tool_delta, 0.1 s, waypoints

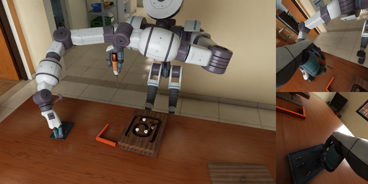R -495 967 973, 0 100 0, 50 0 -86, 1, tips 24 42 133, 27 74 135, 8 54 93. L -130 573 1086, -2 100 -2, 62 0 -79, 25, tips 21 -33 153, 34 -77 154, 9 -78 154. Base. Camera 971, -1 56 83, 100 2 0

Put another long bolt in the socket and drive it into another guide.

R500501500500500500501t500500500i500500500m500501500 L499488500501500500485t503473492i498512496m500514494 B500500500
